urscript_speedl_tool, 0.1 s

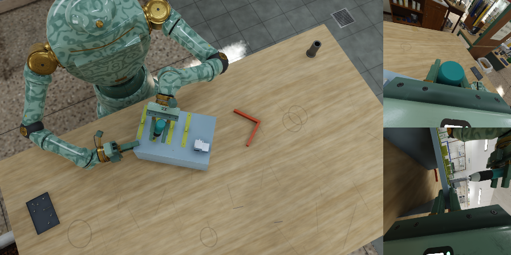R -227 1256 348, 96 -1 28, -1 -100 0, 12. L -123 1074 320, -21 37 -90, -96 -23 13, 33. Base. Camera 1384, 0 95 32, 100 0 0

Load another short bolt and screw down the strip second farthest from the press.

speedl(in_tool([0.000, 0.000, 0.000, 0.00, 0.00, 0.00]), a=5) # right
rq_move(254) # right
speedl(in_tool([0.000, 0.000, 0.000, 0.00, 0.00, 0.00]), a=5) # left
rq_move(255) # left
set_base([0.000, 0.000, 0.00])
